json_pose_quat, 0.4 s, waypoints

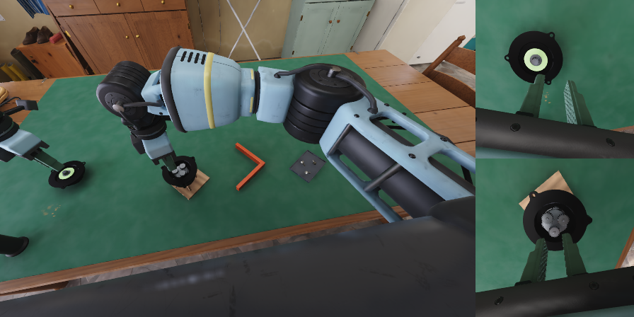R 477 122 125, -1 1 -100, -94 -33 1, 22. L 538 445 110, 0 0 -100, -49 -87 0, 29. Head -10 55. Camera 199 -12 499, 57 -10 -82, -17 -98 0
{"right": {"position": [0.477, 0.122, 0.125], "rotation": [0.001, -0.816, 0.578, 0.007], "gripper": 0.022}, "left": {"position": [0.538, 0.445, 0.110], "rotation": [0.001, 0.968, -0.251, 0.000], "gripper": 0.029}, "head": [-0.176, 0.959]}

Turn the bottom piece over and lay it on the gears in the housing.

{"left": {"position": [0.560, 0.476, 0.085], "rotation": [-0.001, 0.966, -0.257, 0.000]}, "head": [-0.174, 0.960]}
